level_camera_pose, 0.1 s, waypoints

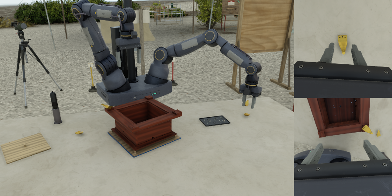R -98 284 1201, 0 100 0, -86 0 -51, 100. L 582 596 1329, -1 100 0, 69 1 -72, 42. Base. Camera 659, -1 37 93, 100 3 0
R476571550500600500414500449100 L645649582499600500569501428042 B500500500

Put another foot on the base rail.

R469571546500600500412500453096 L645652582499600500577500436042 B500501501
